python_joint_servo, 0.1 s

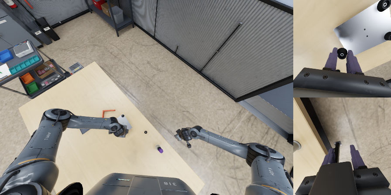R joints 29 51 -92 93 -35 -36 74, 240 -280 104, 0 0 -100, 64 -77 0, 44. L joints 50 37 -121 96 -35 -36 50, 235 200 116, 0 -1 -100, 100 0 0, 27. Torso joints 708. Base. Camera 216 4 1056, 36 2 -93, 7 -100 0
right.servo_j([0.511, 0.887, -1.613, 1.625, -0.607, -0.628, 1.293])
right.gripper.move(0.044)
left.servo_j([0.877, 0.640, -2.110, 1.676, -0.606, -0.628, 0.870])
left.gripper.move(0.027)
torso.move(0.708)
base.move(0.000, 0.000, 0.000)

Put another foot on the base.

right.servo_j([0.511, 0.886, -1.613, 1.624, -0.607, -0.628, 1.293])
left.gripper.move(0.000)
base.move(-0.006, 0.015, -0.087)
